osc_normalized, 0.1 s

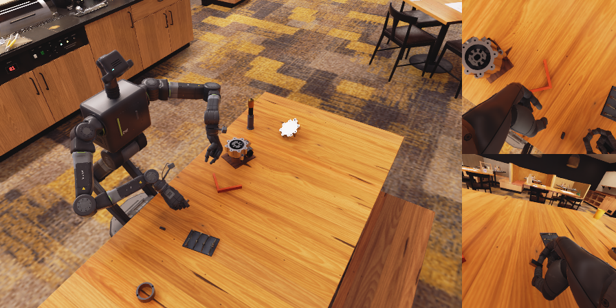R 491 -105 74, 25 36 -90, 93 -34 12, 0, tips 17 36 106, 19 55 108, 7 45 63, -10 43 56, -22 42 51. L 476 115 184, -9 -75 -66, -35 -60 72, 9, tips 15 -30 124, 15 -64 126, 6 -44 74, -10 -40 66, -21 -39 60. Base. Camera 1280 -867 1383, -42 61 -67, 84 55 -2

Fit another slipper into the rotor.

[0.005, 0.129, 0.033, 0.049, -0.027, 0.022, 1.00, 0.000, 0.000, 0.000, 0.000, 0.000, 0.000, 0.000, 0.000, 0.000, 0.000, 0.000, 0.000, 0.000, 0.000, 0.000, -0.003, -0.042, -0.041, -0.002, 0.001, 0.005, 0.79, 0.000, 0.000, 0.000, 0.000, 0.000, 0.000, 0.000, 0.000, 0.000, 0.000, 0.000, 0.000, 0.000, 0.000, 0.000, 0.000, 0.000, 0.000]
